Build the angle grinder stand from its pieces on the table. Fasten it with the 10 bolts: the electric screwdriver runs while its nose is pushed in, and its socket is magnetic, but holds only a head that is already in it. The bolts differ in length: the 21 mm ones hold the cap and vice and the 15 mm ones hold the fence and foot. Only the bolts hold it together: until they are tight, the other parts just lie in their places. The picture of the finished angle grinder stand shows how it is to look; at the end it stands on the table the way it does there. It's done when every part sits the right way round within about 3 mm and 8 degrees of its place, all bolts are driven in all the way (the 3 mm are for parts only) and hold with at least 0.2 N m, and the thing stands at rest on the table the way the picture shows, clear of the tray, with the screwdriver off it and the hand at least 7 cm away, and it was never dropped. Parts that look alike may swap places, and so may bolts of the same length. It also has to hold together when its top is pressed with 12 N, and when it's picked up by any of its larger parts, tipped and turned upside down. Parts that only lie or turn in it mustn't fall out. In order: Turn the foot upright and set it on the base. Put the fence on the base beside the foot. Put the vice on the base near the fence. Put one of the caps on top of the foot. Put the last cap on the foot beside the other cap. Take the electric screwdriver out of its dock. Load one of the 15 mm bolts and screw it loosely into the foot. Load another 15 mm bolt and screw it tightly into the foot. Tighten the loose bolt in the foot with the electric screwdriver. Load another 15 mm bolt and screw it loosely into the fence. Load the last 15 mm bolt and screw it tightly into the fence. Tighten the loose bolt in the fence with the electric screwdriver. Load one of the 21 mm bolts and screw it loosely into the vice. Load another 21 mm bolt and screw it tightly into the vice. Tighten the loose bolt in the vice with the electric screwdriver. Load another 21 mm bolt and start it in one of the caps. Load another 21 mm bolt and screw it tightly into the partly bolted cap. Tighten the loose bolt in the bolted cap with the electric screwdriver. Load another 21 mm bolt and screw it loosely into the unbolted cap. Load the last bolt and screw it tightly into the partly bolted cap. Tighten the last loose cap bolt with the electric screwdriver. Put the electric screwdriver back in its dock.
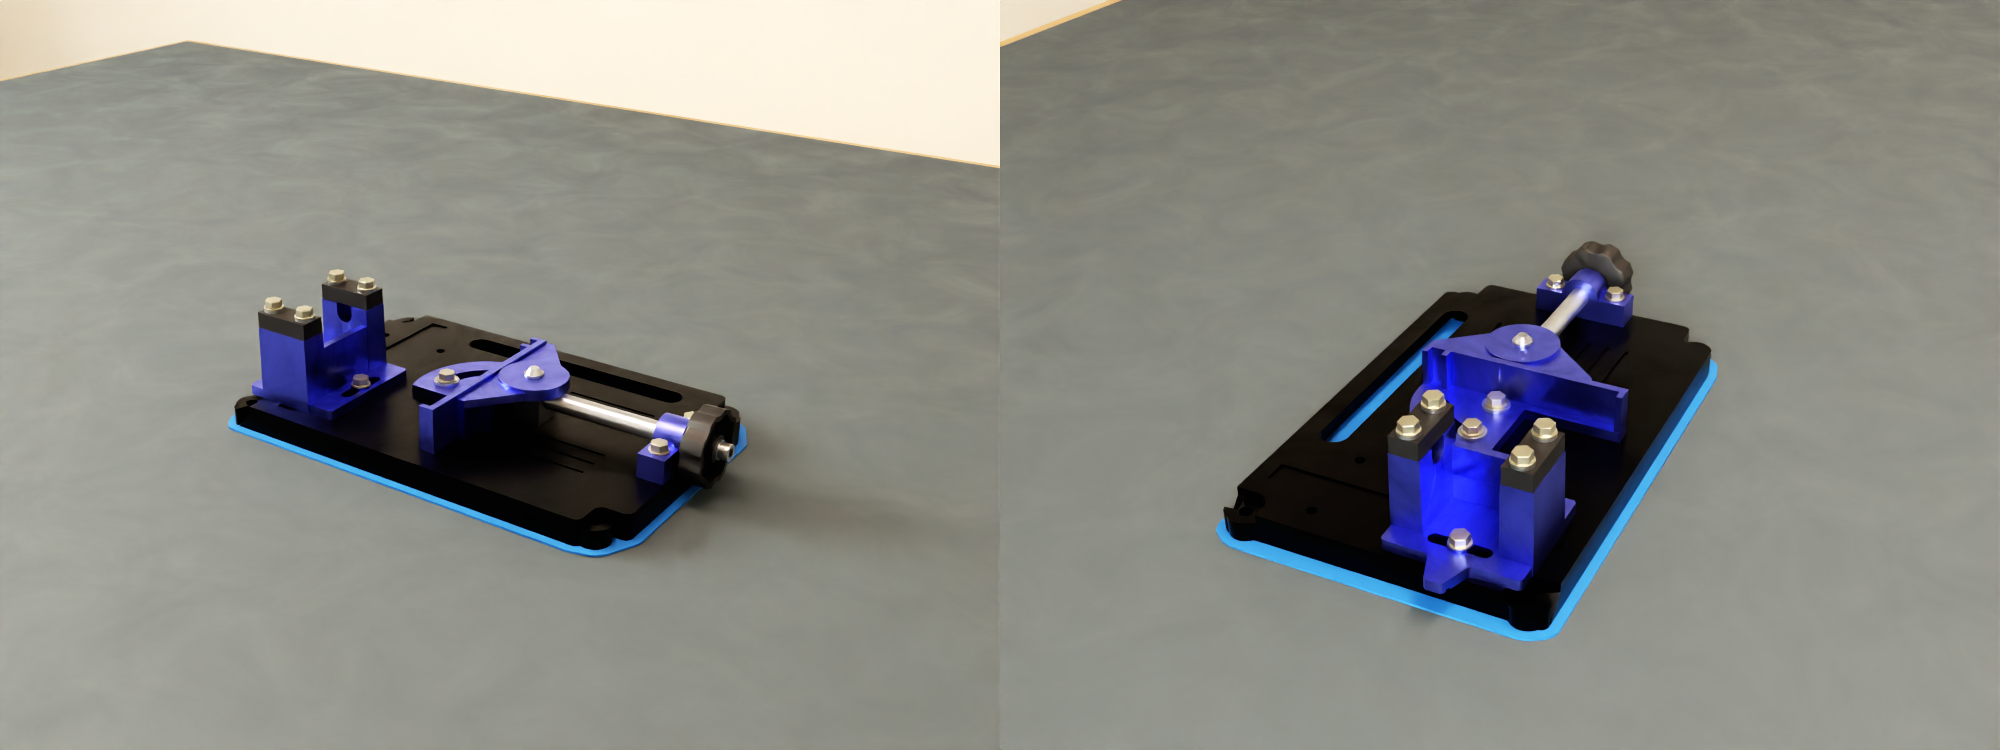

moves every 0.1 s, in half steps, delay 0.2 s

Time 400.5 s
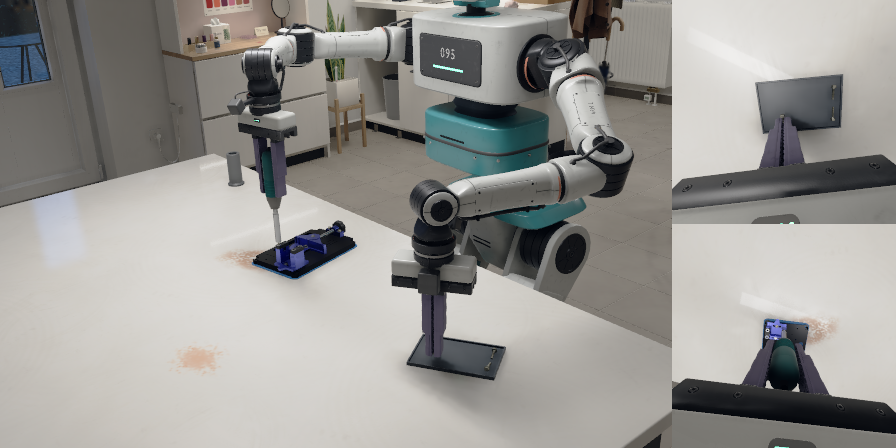C522 R458636611500600501426500568035e472570685 L533671516502600500594498466003e602603536

L461472593541474518500
R500510500 L459470596543472517500
L459470598547474516500
R500510500 L459470598548474513500
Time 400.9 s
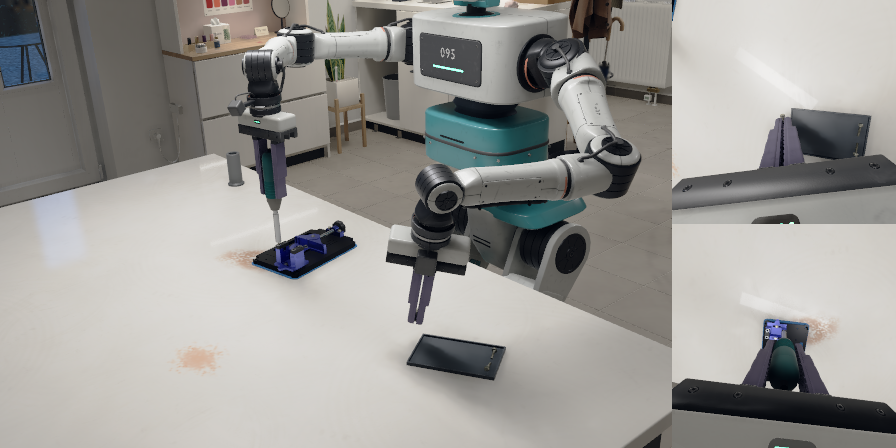C522 R458636611500600501426500568035e472570685 L526664533488596524598516485003e605603536

L459468598548476513500
R500510500 L461466597549478510500
R500502500 L463466596550478508500
R500484500 L462466595552480507500
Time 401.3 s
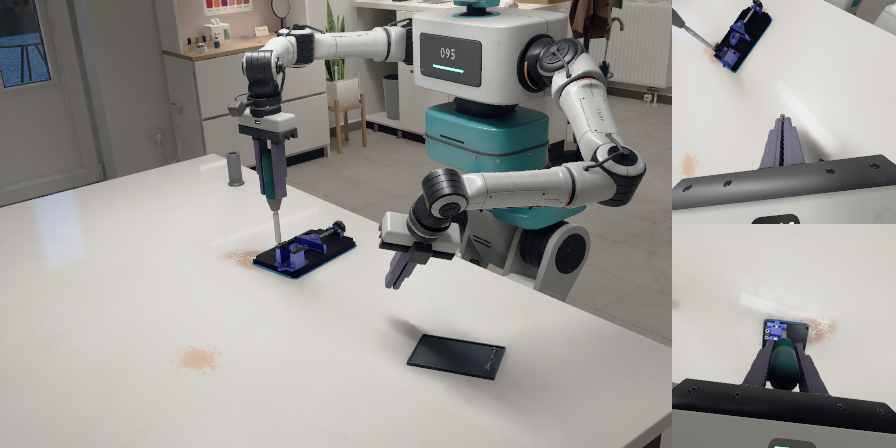C522 R459637611500600501426500568035e472570685 L517657555472581552596526511003e608608538

R500462500 L461466593552482507500
R504436498 L463464592553484504500
R522426494 L466462588552486503500
R547428487e512458488 L467464586550488503500
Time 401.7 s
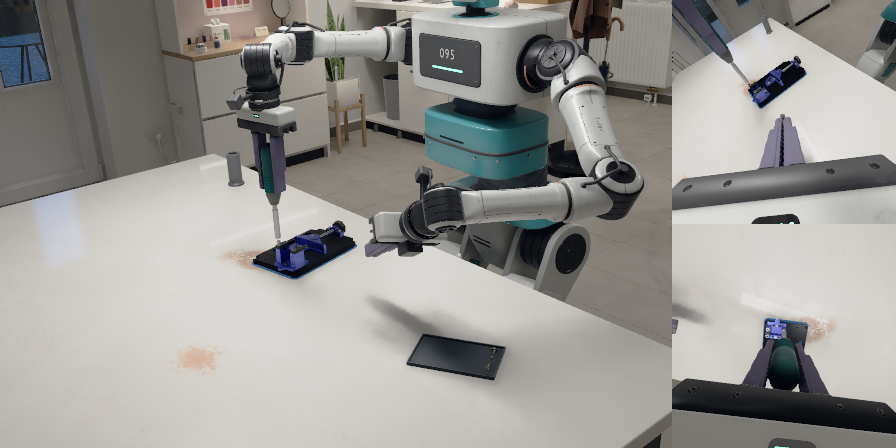C522 R458631611501600501427500568035e472569685 L508649575460555573592521534003e609615541

R568436480 L470468578546490503500
R581444476 L475470565538494502500
R588450475 L481476549529496500500
R586454476 L485486535522498501500
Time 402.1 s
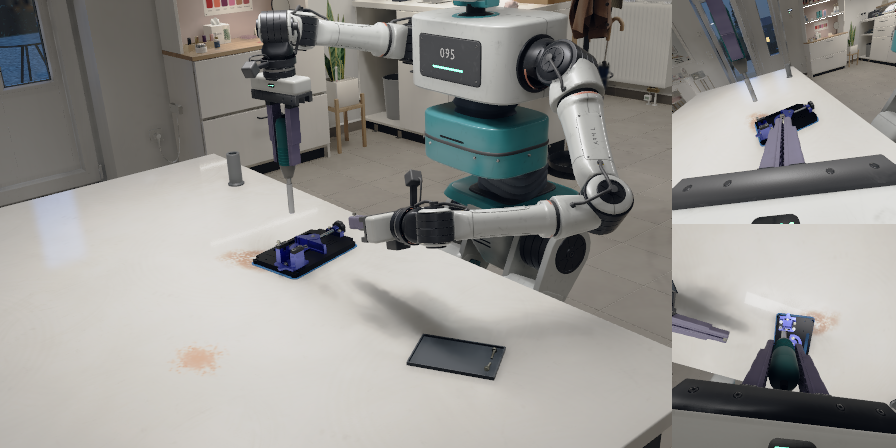C522 R470617608500600501426500568035e474560682 L501640593453525584588507547003e608624548

R579458479 L491490524513500500500
R569464482 L496496511506500499500
R554472484
R539478489
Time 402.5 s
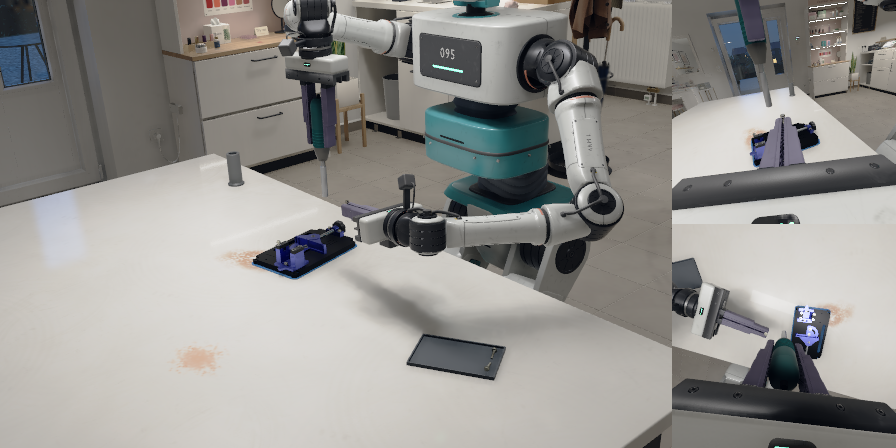C522 R488607603500600501426500568035e479555676 L498637599452513587587501548003e606630552

R522484494
R508492498
R502498499
hold
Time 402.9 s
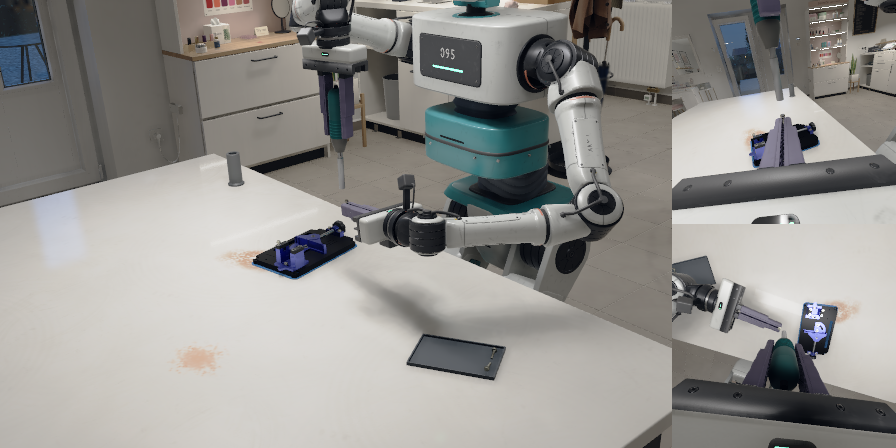C522 R495604601500600501426500568035e482552673 L498637599452513587587500549003e606630552

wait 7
R503504492
R508512483
R509518485
R506518493
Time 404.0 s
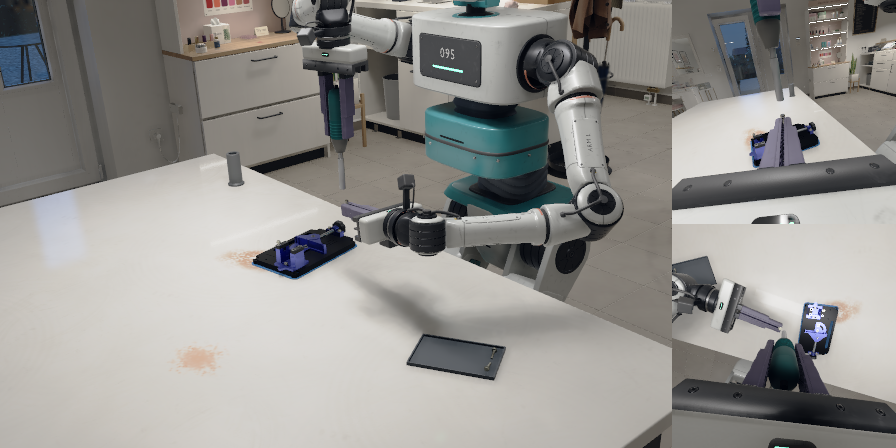C522 R495604600501600501426500568035e483552672 L498637599452513587587500549003e606630552

R502514499
R500508500
R500506500
R500506500
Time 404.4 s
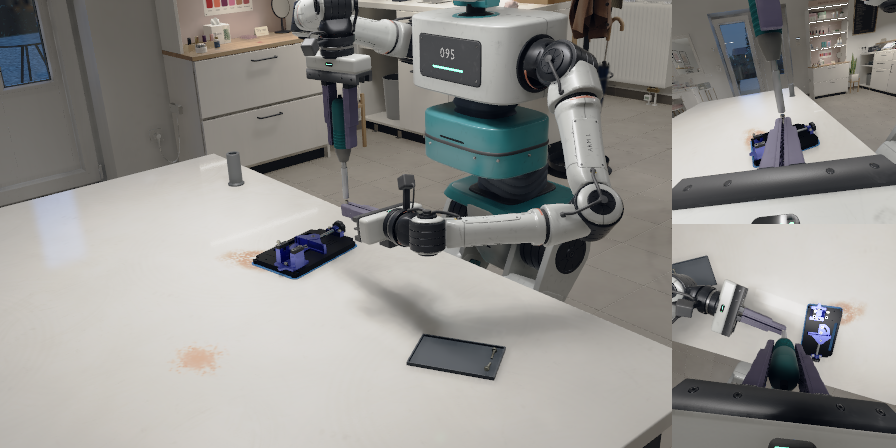C522 R496608598501600501426500568035e483554670 L498637599452513587587500549003e606630552

hold
hold
hold
hold
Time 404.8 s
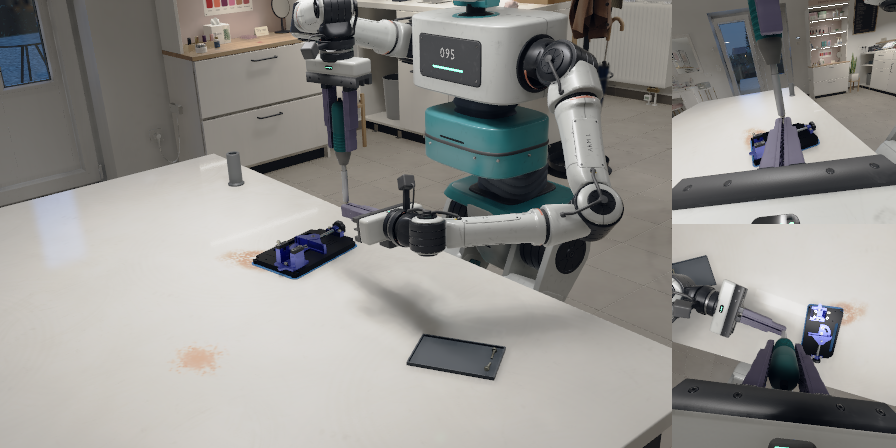C522 R496609598501600501426500568035e483554670 L498637599452513587587500549003e606630552

hold
R503500501
hold
R503500501
R503502501
R501504502
R501506502
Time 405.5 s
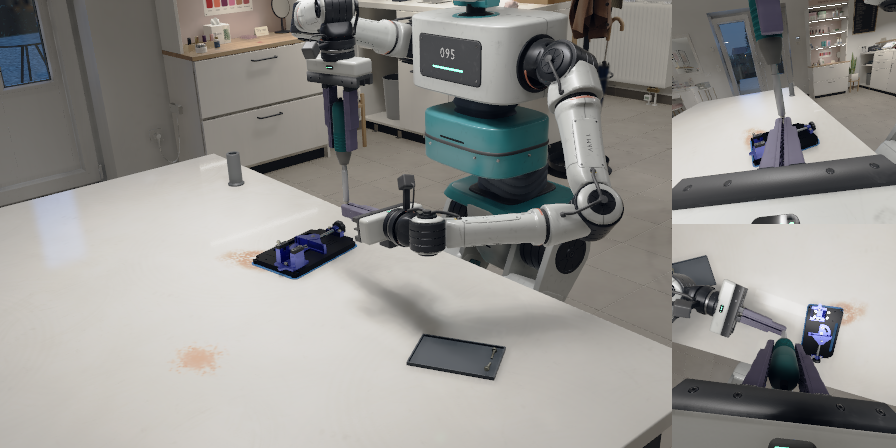C522 R497609598500600501426500568035e483554670 L499637599452513587587500549003e606630552

R498510501
R500514500
R500516500
hold
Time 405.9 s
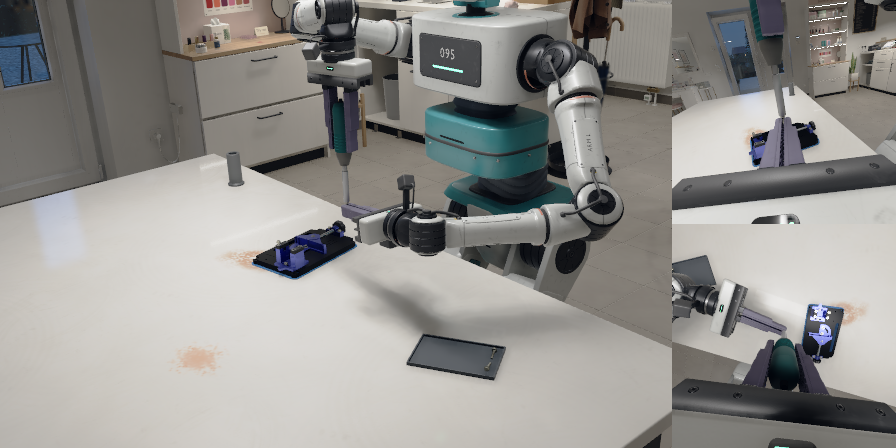C522 R497610598501600500426500568035e482555671 L499638599452514587587500549003e606630552

R500504500
R501498502
R501494502
hold
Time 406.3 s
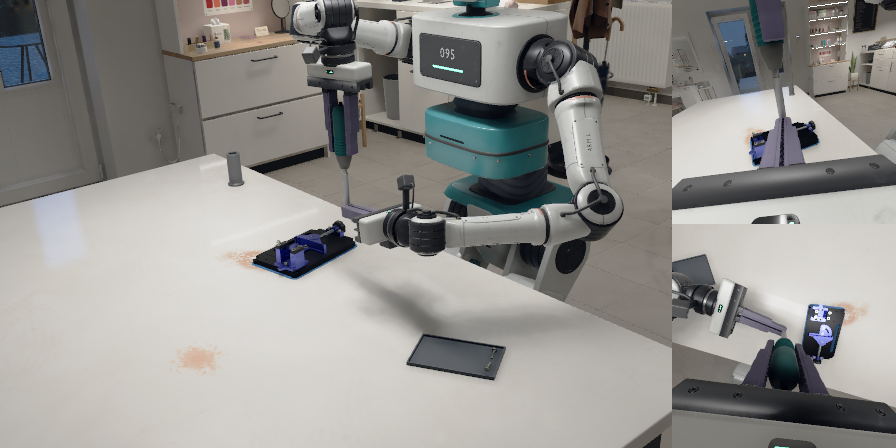C522 R497611598501600501426500568035e482555670 L498638599452514587587500548003e606630552

hold
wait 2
L502500499500500500515
L502500499500500500512
hold
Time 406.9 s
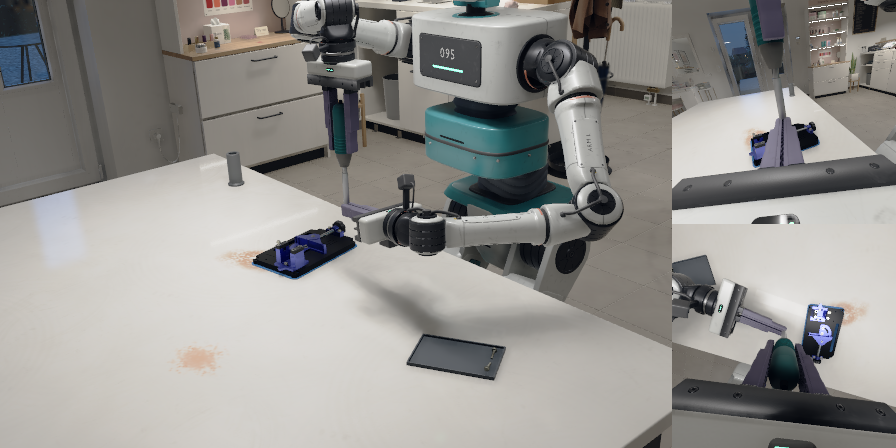C522 R497611598500600500426500568035e482555671 L498637599452513587587500549002e606630552

hold
hold
L500500500
R500492500
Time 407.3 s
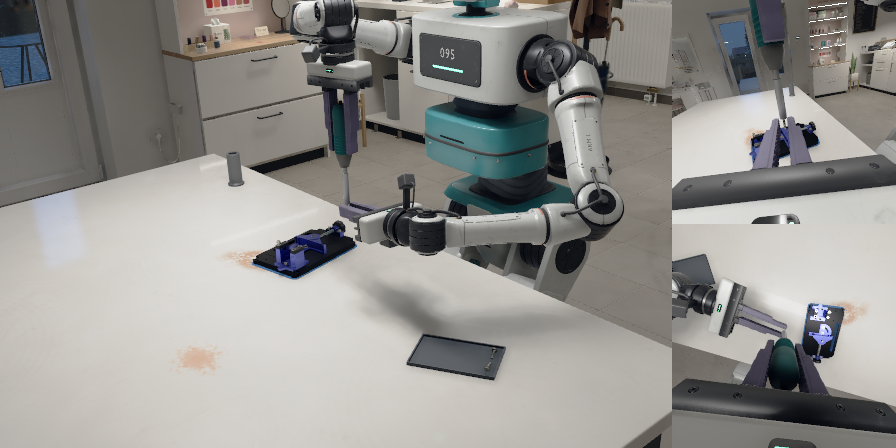C522 R497611598501600501426500568035e482555671 L499637599452513587587501549014e606630552

R500476500
R495468503 L503502497
R476480511 L510500484
R456502520 L519500469498500501500
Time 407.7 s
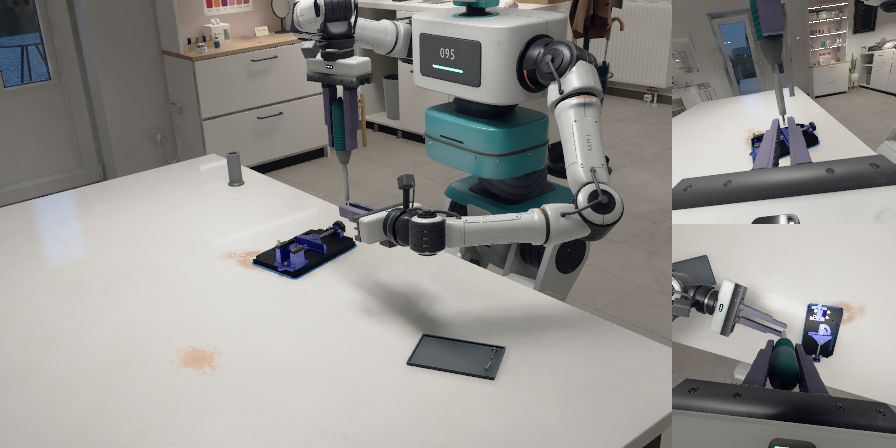C522 R496608598501600501426500568035e483554670 L499637599452513587587501549014e606630552

R441526529 L526504457494500501500
R432542534 L534510445483502501500
R428548535 L543520432467504500500
R430546535 L548526423454506501503
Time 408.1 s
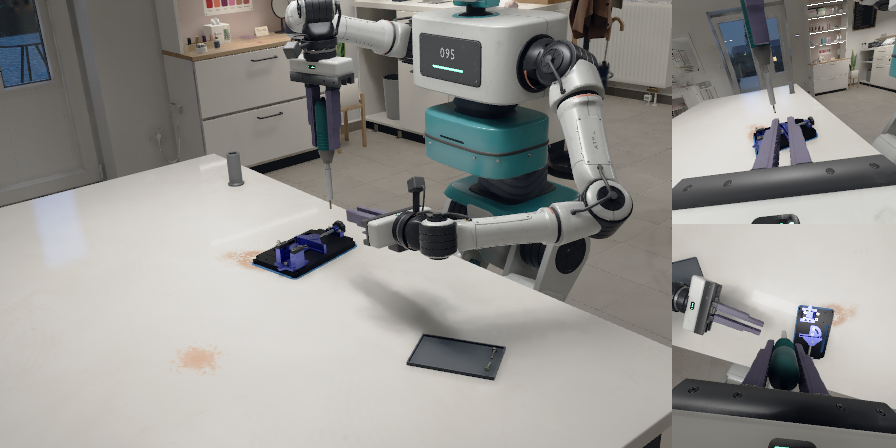C522 R486611603501600501426500568035e479555675 L503638592452516586587503548014e609628550

R431544532 L553528418450510501500
R435542532 L554530416447514500500
R444536526 L554532416448516497495
R456530520 L554530416448516497494
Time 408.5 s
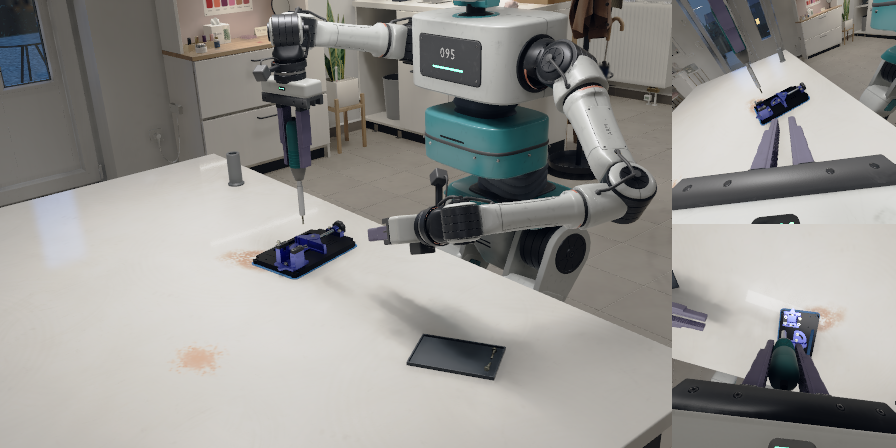C522 R471622611501600501426500568035e473561684 L514644575456544578590519540017e616618544

R471522513 L557530414450518497500
R484516509 L559528413451520494504
R495508503 L556528412452522491500
L556526412452524491500
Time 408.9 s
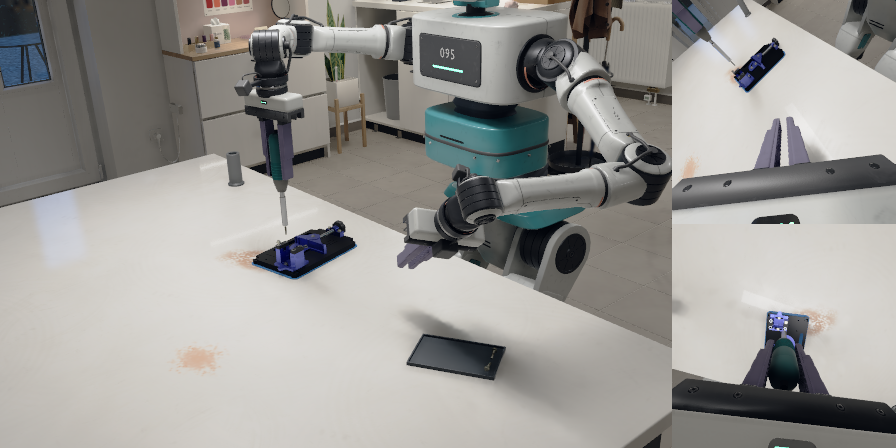C522 R462628615501600501426500568035e471566689 L526651557466572561594529518011e620608539

R500496500 L558526411453526489500
L559526413455526488500
L556524412456528485500
L556524412458528484503
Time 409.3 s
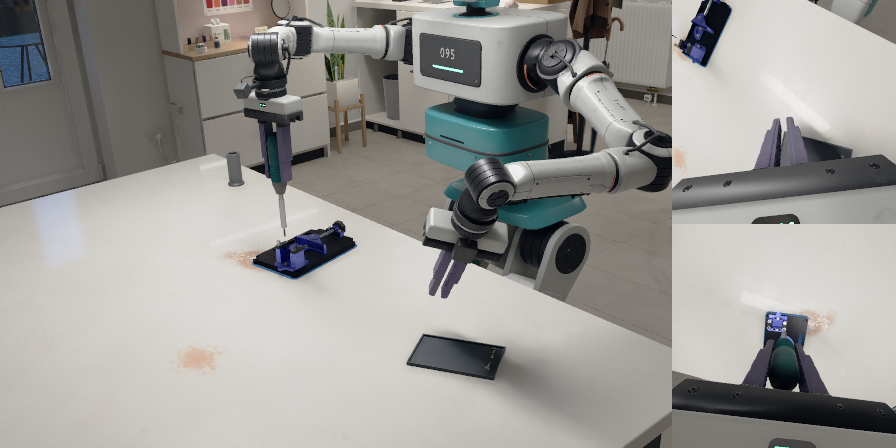C522 R462629615501600501426500568035e471566689 L539657537481591536597523491011e622602537

L555522413459528484500
L550522422464524484496
L537528441474518486500
L524534462482512491500
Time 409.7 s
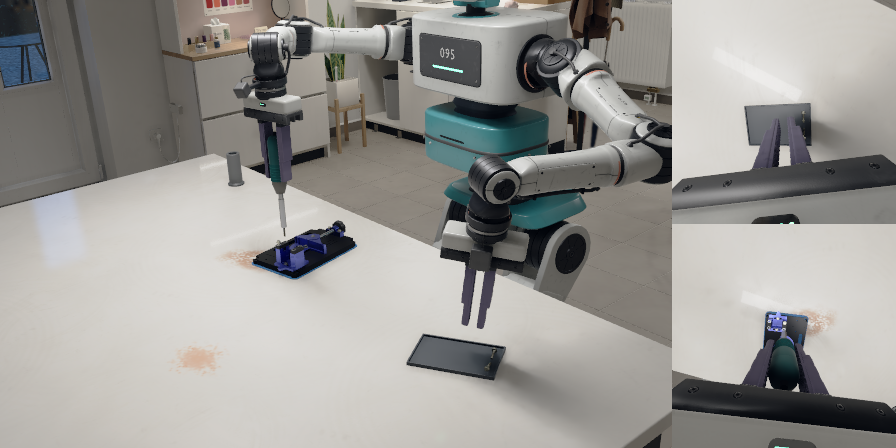C522 R462629615501600501426500568035e471566689 L552663518497600509594506465014e624598536

L510532484491506495505
L503526497
L498514501
hold
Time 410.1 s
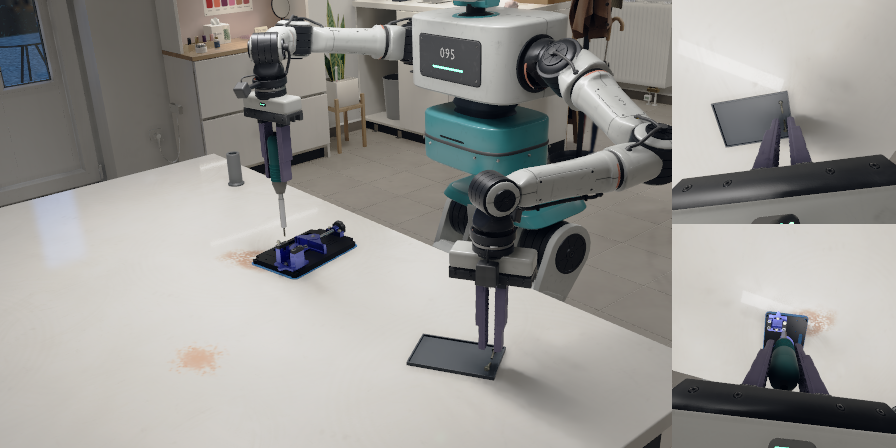C522 R462629615501600501426500568035e471566689 L556669511504600498591496458014e624599536

hold
hold
hold
hold
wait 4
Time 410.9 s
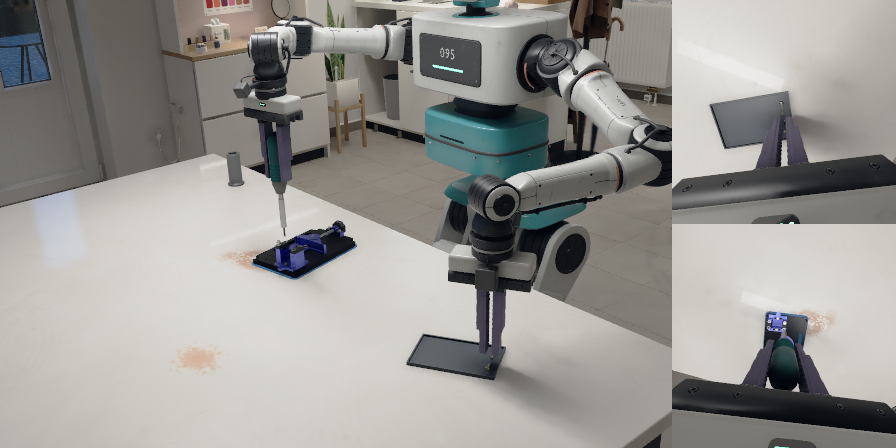C522 R462629615501600501426500568035e471566689 L556670511504600498591496458009e623599536

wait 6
R500500500
R500504500
R500506500
R500506500
R500506500
R500506500
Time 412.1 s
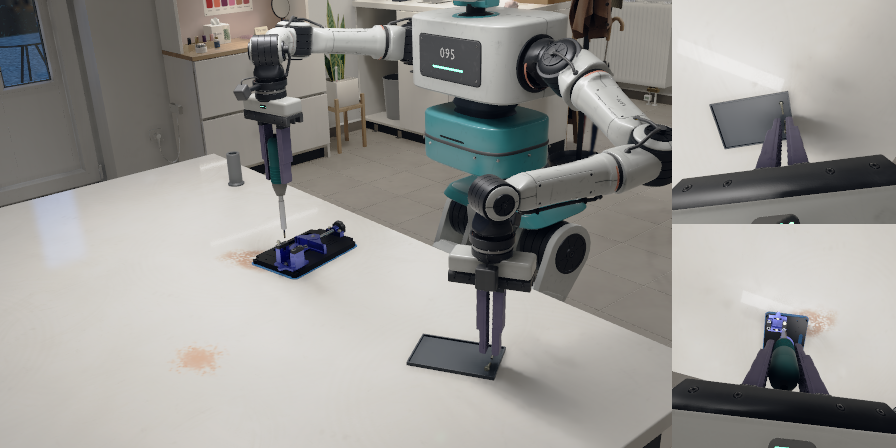C522 R462630615501600501426500568035e471567689 L556670511504600498591496458009e623599536

R500506500
R502506499
R502504499
R500504500
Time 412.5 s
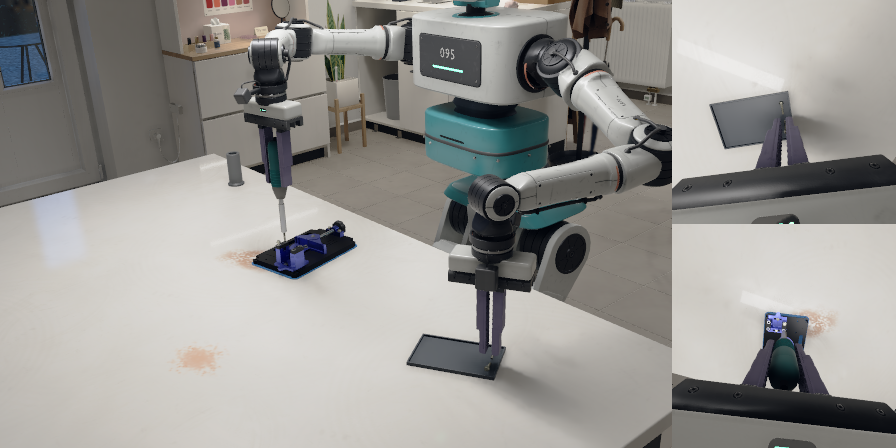C522 R462632615501600501426500568035e471568689 L556670511504600498591496458009e623599536

R500504500
R500506500
R500506500
R500508500
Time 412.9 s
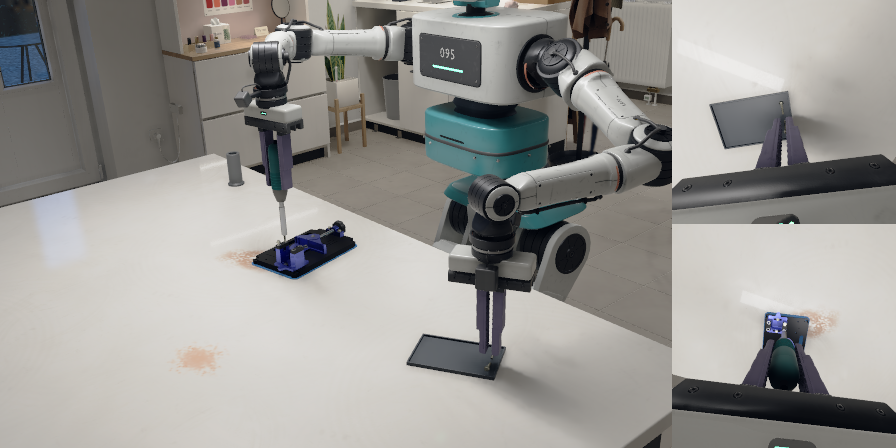C522 R462633614501600501426500568035e471568689 L556670511504600498591496458009e623599536

R501508502
R501508502
R500506500
hold
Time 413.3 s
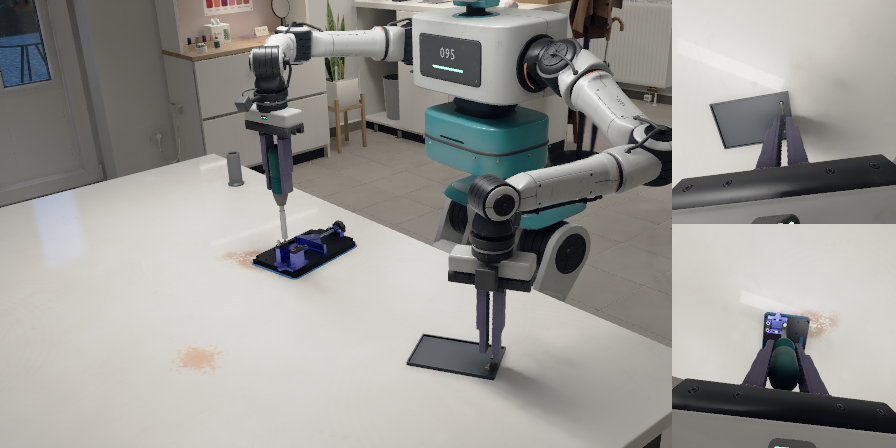C522 R462636615500600501426500568035e470569689 L556670511504600498591496458009e623599536

hold
hold
hold
hold
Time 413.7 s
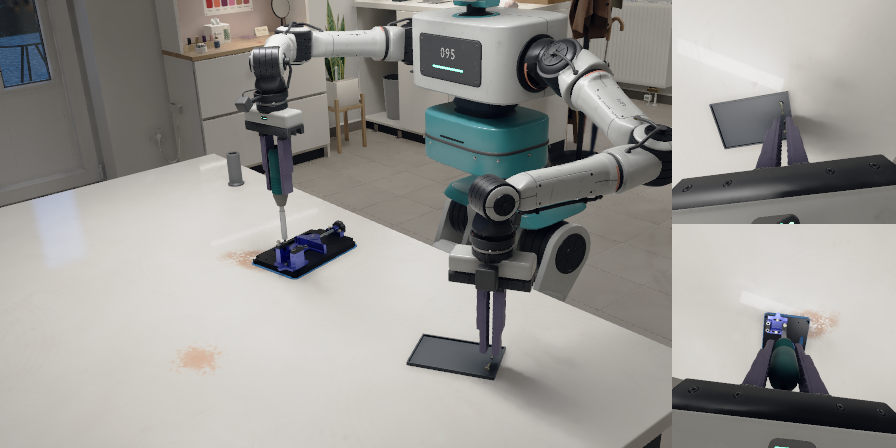C522 R462636615500600501426500568035e470570689 L556670511503600498591496458009e623599536

R499502498
R499500498
R501500497
R503500497
R504500498
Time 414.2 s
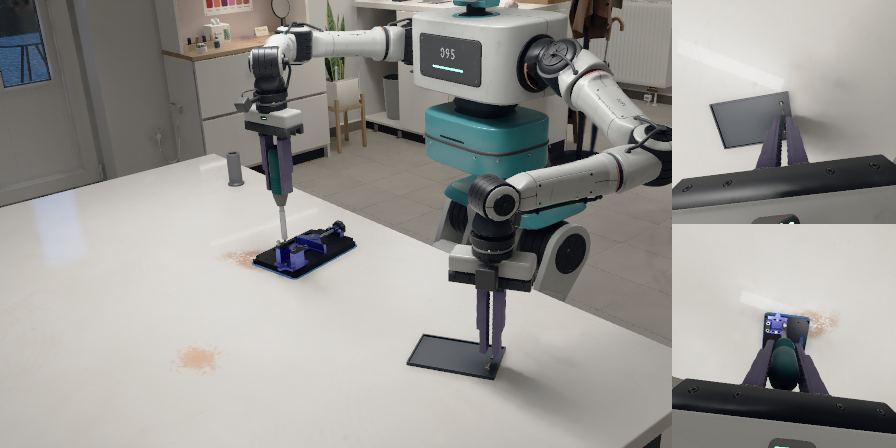C522 R462636614501600501427500568035e471570689 L556670511504600498591496458009e623599536

R503500501
R502500504
R499500503
R496502502
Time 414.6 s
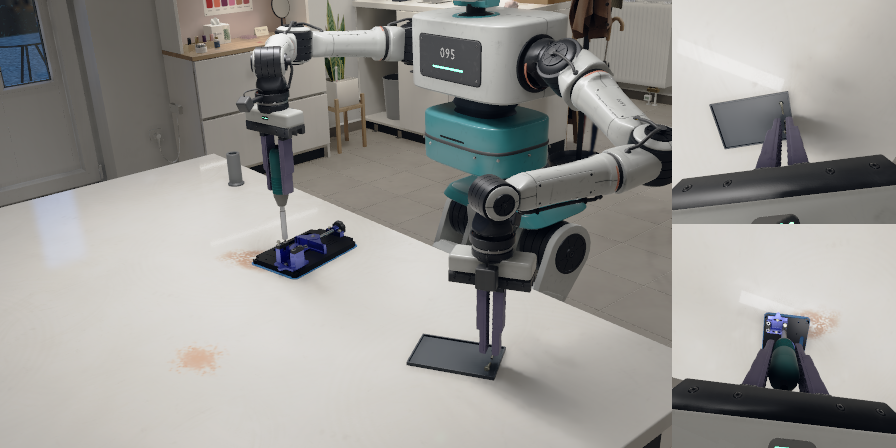C522 R462636614500600501426499568035e471569689 L556670511504600498591496458009e623599536

hold
R497500499
R498502496
R501504497
